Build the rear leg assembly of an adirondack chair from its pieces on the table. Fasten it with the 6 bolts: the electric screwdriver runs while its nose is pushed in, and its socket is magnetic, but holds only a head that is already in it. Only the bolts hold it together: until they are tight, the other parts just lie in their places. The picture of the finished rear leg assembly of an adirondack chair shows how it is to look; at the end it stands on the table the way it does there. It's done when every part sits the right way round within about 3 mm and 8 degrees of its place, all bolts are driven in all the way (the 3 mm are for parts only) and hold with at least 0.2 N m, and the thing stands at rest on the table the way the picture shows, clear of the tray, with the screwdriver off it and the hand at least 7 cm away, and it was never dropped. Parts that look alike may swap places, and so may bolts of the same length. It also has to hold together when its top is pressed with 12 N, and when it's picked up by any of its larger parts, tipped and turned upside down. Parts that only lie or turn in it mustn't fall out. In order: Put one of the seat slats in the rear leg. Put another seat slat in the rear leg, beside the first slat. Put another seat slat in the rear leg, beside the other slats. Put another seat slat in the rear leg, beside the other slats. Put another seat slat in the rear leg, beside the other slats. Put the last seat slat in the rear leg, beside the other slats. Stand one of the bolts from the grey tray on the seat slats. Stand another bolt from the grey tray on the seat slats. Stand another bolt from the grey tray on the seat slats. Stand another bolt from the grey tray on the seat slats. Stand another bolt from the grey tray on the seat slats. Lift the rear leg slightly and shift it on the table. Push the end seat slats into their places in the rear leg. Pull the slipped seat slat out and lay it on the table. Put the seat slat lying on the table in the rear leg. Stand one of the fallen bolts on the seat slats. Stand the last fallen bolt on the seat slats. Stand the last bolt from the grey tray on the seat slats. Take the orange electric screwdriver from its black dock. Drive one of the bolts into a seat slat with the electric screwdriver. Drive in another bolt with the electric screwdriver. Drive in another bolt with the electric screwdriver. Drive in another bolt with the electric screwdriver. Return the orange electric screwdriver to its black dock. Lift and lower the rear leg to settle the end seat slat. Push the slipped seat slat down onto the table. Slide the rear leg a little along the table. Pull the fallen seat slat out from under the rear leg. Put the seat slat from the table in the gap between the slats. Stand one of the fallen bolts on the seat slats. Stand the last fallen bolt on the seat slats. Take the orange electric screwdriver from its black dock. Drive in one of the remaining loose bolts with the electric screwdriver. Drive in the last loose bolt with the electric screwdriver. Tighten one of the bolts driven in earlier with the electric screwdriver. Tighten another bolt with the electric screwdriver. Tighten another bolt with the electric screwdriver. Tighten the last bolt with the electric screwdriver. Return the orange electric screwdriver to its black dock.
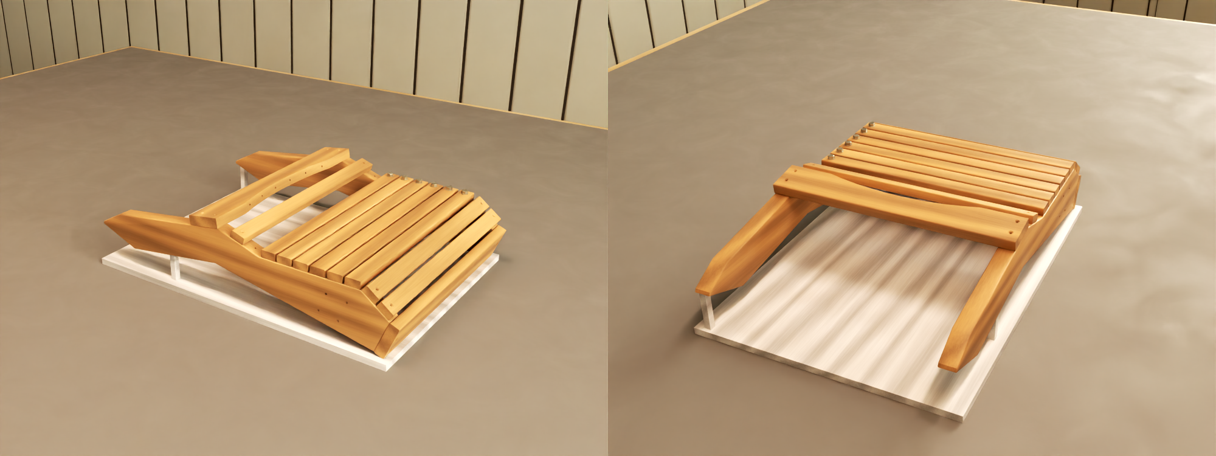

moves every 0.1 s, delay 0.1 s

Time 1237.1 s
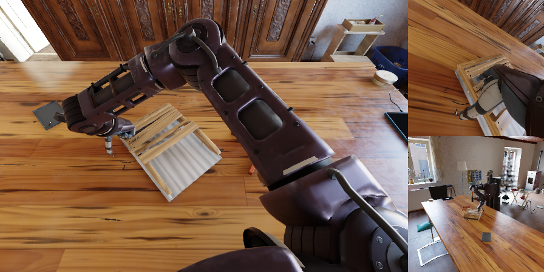C554 R437613327480597485528520594053t513495604i513584605m505536563r492534555l482533550e501540319 E476553

R500507500
R499505501
R498502502
R497500502
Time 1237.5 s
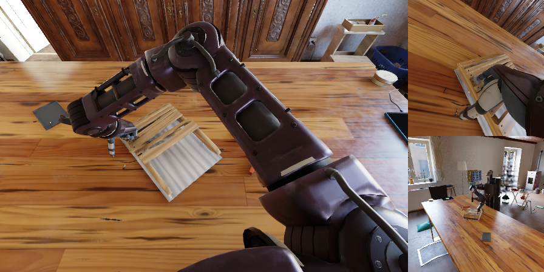C554 R437616328480597485528520594053t513495604i513584605m505536563r492534555l482533550e501541319 E476553

hold
R498499500
hold
hold
hold
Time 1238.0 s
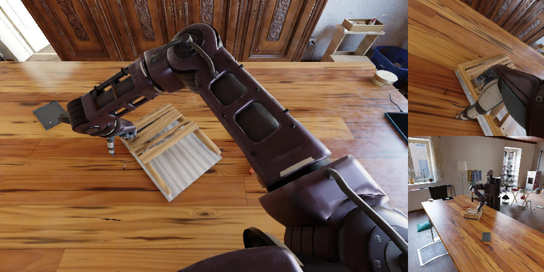C554 R436616329480597485528520594053t513495604i513584605m505536563r492534555l482533550e500541319 E476553

hold
hold
hold
hold
hold
hold
hold
hold
R500500499
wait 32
R499499499
hold
R499499500
hold
hold
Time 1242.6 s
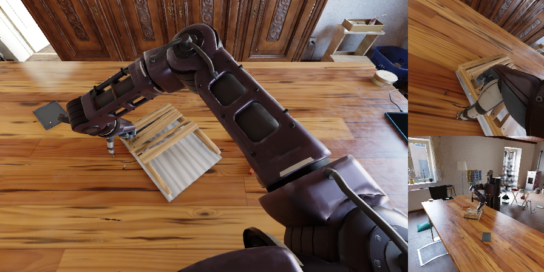C554 R436616329480597485528520594053t513495604i513584605m505536563r492534555l482533550e500542319 E476553

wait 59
R499499500
hold
hold
R500500499
hold
hold
hold
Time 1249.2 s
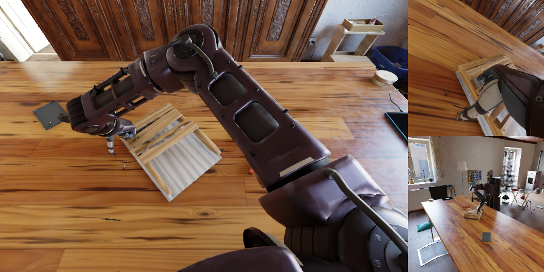C554 R436616330480597485528520594053t513495604i512584605m505536563r492534555l482533550e500542319 E476553

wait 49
R500499498
R501498498
R501494498
R501491498
R502487498
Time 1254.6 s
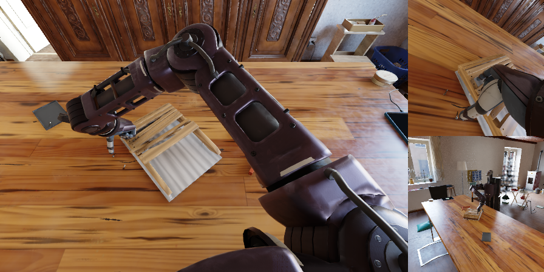C554 R436615329480597485528520594053t513495604i513584605m505536563r492534555l482533550e500541319 E476553

R504486498
R510487495e507481500
R517490492500499500500e510476499
R524493490
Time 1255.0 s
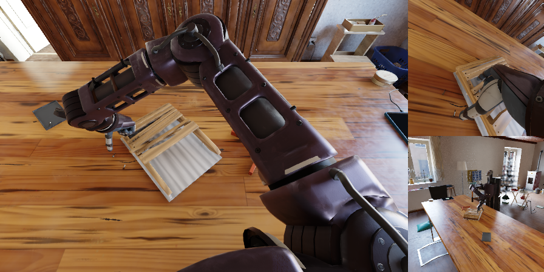C554 R438610328480597485528520594053t513495604i513584605m505536563r492534555l482533550e502537319 E476553

R527496490500499500500
R525499492
R521502493
R518505493
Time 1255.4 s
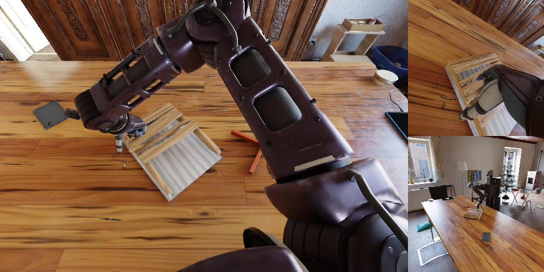C554 R447608325479597485527520594053t513495604i513584605m505536563r492534555l482533550e509530320 E476553

R516505493
R511504495
R506502496
R502501498
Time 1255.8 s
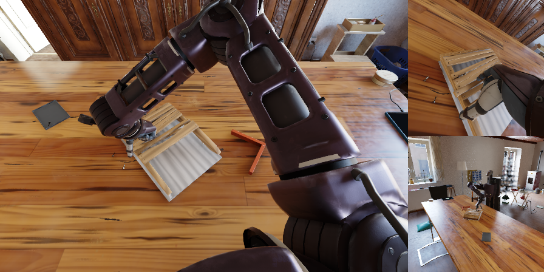C554 R453610323480597485527520594053t513495604i513584605m505536563r492534555l482533550e513530322 E476553

hold
hold
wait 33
R500501499
R500503499
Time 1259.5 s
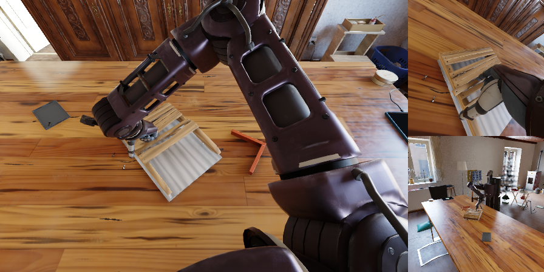C554 R454610323480597485527520594053t513495604i513584605m505536563r492534555l482533550e514530322 E476553

R499507499
R499510499501500499500e494503499
R499511499
R500510499
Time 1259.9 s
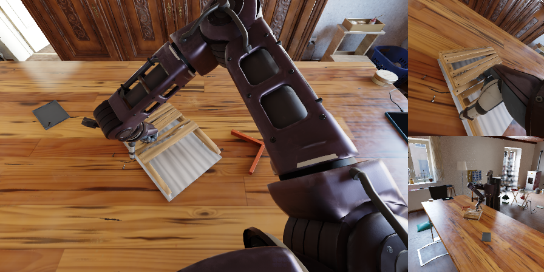C554 R454613323480597485527520594053t513495604i513584605m505536563r492534555l482533550e513531322 E476553

R499508500
R499505501
R498502501
R498501501
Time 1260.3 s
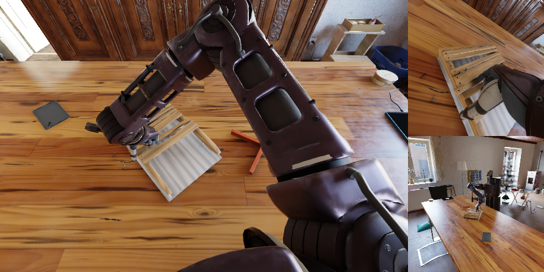C554 R454616323481597486527519594053t513495604i513584605m505536563r492534555l482533550e511533322 E476553

R497500501
R497500501
R498500501
R498500501
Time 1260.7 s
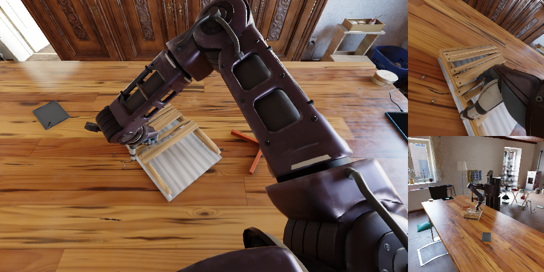C554 R453616324481597486527519594053t513495604i513584605m505536563r492534555l482533550e511534322 E476553

R498499502
R497499502
hold
R497500501
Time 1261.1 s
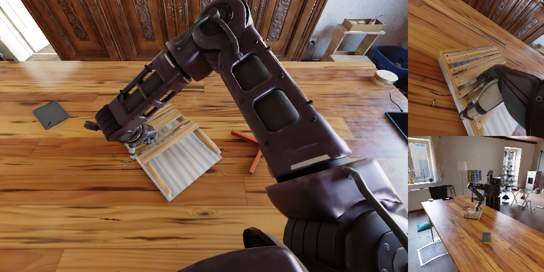C554 R452616325481597486527519594053t513495604i513584605m505536563r492534555l482533550e511534322 E476553

hold
R498499501
R499499500
hold
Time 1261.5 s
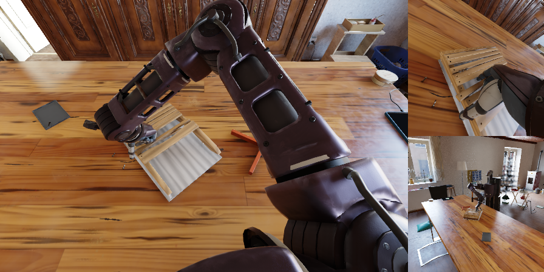C554 R452616326481597486527519594053t513495604i513584605m505536563r492534555l482533550e510534322 E476553

hold
hold
hold
hold
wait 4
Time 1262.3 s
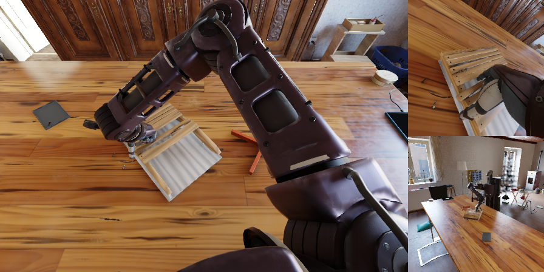C554 R451616326481597486527519594053t513495604i513584605m505536563r492534555l482533550e510534322 E476553

hold
hold
hold
hold
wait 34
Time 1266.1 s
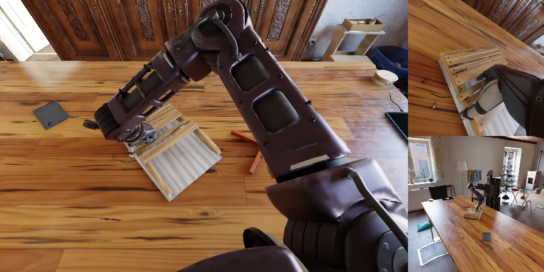C554 R451616326481597486527519594053t513495604i513584605m505536563r492534555l482533550e510534322 E476553

hold
hold
hold
hold
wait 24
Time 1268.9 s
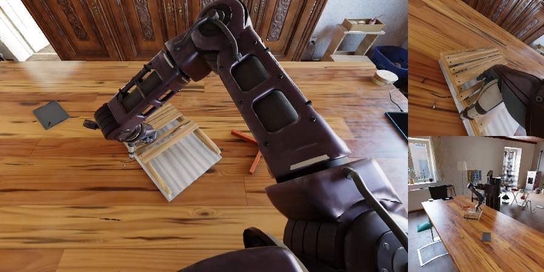C554 R451616326481597486527519594053t513495604i513584605m505536563r492534555l482533550e510534322 E476553

hold
hold
hold
hold
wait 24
